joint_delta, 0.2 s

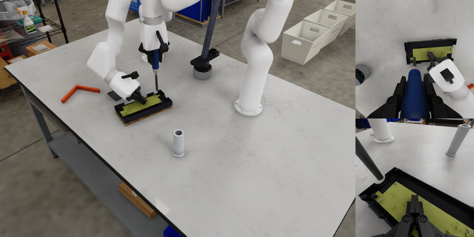R joints 44 28 -25 127 81 72 -151, 408 -13 55, -30 80 -52, 94 35 0, 0. L joints 38 -10 11 125 2 65 120, 334 10 246, 1 0 -100, 95 -30 1, 34. Camera 1011 800 818, -54 -52 -66, -70 72 0

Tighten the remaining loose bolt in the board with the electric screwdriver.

R501502500501501497499500 L498525523483503486636466
